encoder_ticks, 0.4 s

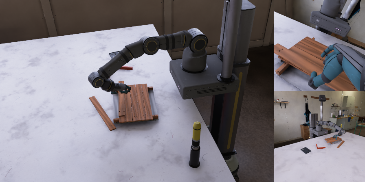R joints -8 76 18 40 -22 111 -145, 480 59 827, -6 -43 -90, -100 10 3, 33, tips 13 8 92, 13 70 93, 6 37 62. Torso joints 532. Base. Camera 545 1378 1802, -9 -80 -59, -99 16 -6
1959,2911,2257,2507,1799,3309,394,33,13,8,92,13,70,93,6,37,62,532,0,0,2048

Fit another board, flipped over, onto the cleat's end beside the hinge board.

1960,2910,2257,2507,1800,3311,394,45,14,-1,102,12,82,104,6,37,62,532,0,0,2048
